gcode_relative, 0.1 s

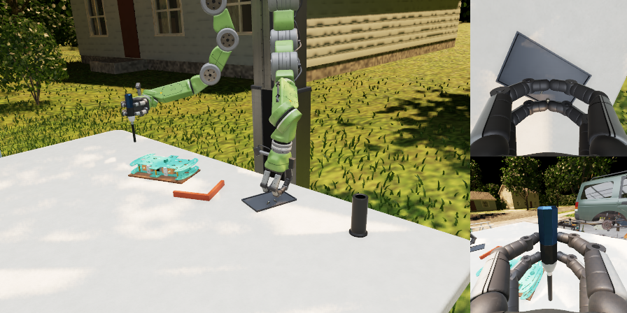R 519 -249 223, 75 66 2, 66 -75 -1, 21, tips 18 -18 145, 18 18 145, -18 19 145, -18 -18 145. L 427 451 27, 3 -15 -99, -97 -23 0, 0, tips 19 7 130, 18 -5 129, -18 -8 129, -18 6 129. Base. Camera 1262 1208 550, -63 -70 -33, -73 68 -5

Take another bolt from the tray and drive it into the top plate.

T1 G91 G1 X0.0 Y0.0 Z0.0 A0.0 B0.0 C0.0 S5.8
T2 G91 G1 X-0.2 Y-0.4 Z1.3 A0.0 B0.0 C0.0 S0.5
